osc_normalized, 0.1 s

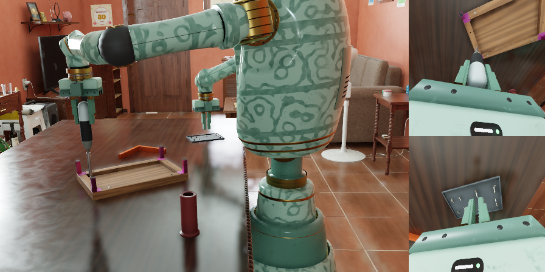R 435 -422 50, 0 1 -100, -80 -60 0, 9. L 542 269 226, 0 -2 -100, -95 -30 0, 32. Base. Camera -227 1250 483, 36 -90 -26, -93 -37 -3

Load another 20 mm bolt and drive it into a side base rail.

[0.000, 0.000, 0.000, 0.007, 0.004, 0.002, 0.82, 0.000, 0.000, 0.000, 0.000, 0.000, 0.000, 0.60, 0.000, 0.000, 0.000]
